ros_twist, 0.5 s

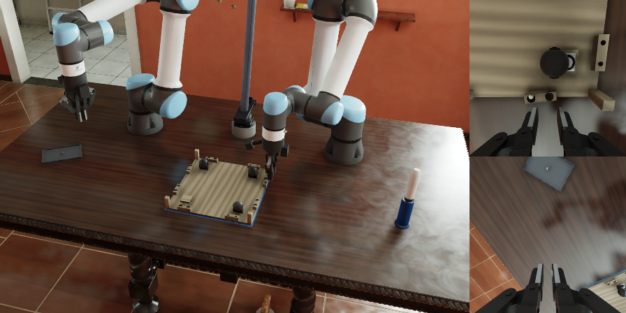R 465 -449 276, 0 0 -100, -87 50 0, 11. L 329 180 59, 0 0 -100, -100 3 0, 26. Camera 1724 401 1075, -80 -20 -56, -25 97 1

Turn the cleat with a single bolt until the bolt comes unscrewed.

right_twist: {linear: {x: 0.000, y: 0.000, z: 0.000}, angular: {x: 0.00, y: 0.00, z: 0.00}}
right_gripper: {position: 0.011}
left_twist: {linear: {x: 0.005, y: -0.007, z: 0.002}, angular: {x: 0.00, y: 0.00, z: -0.69}}
left_gripper: {position: 0.026}
